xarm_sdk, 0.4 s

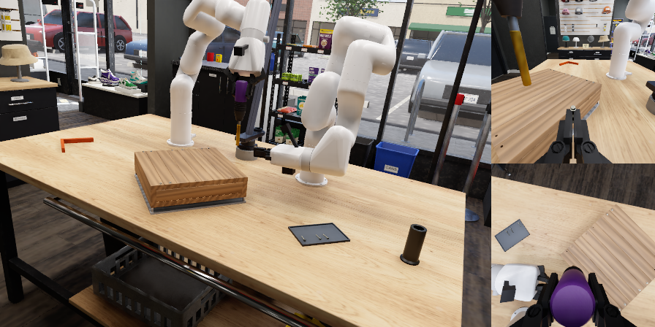R 370 168 358, 41 11 -91, 23 -97 -2, 36. L 304 224 151, 8 -99 -8, -100 -8 0, 2. Camera 1324 738 522, -82 -46 -34, -51 85 9
right.set_servo_cartesian([369.9, 168.4, 357.8, -178.9, -25.1, 12.6])
right.set_gripper_position(348)
left.set_servo_cartesian([303.9, 223.8, 150.5, -178.5, -85.5, -86.8])
left.set_gripper_position(16)

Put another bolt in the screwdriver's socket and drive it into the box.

right.set_servo_cartesian([309.5, 193.5, 364.3, -178.9, -25.1, 18.1])
right.set_gripper_position(8)
left.set_servo_cartesian([304.0, 223.8, 150.6, -178.5, -85.4, -86.8])
left.set_gripper_position(0)
